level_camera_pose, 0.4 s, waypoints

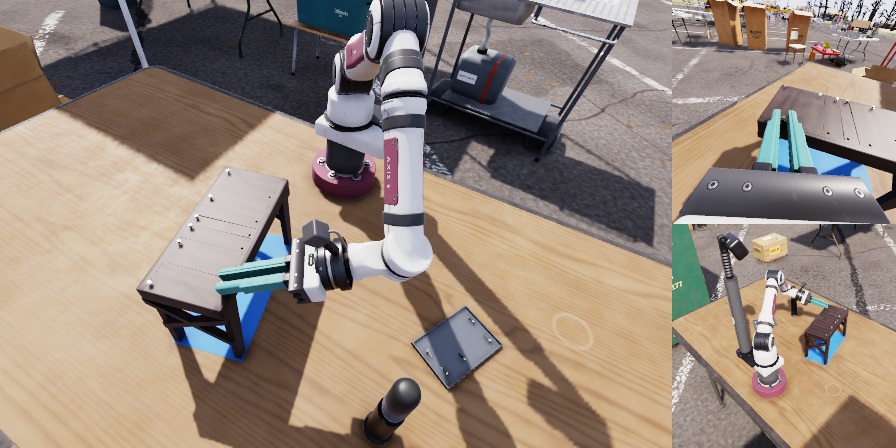R -124 418 246, -95 30 -2, -2 -2 100, 10. Camera 619, 5 76 65, 100 -7 0
R469604311405530498498498600010

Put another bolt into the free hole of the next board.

R474600310406535499507523597014
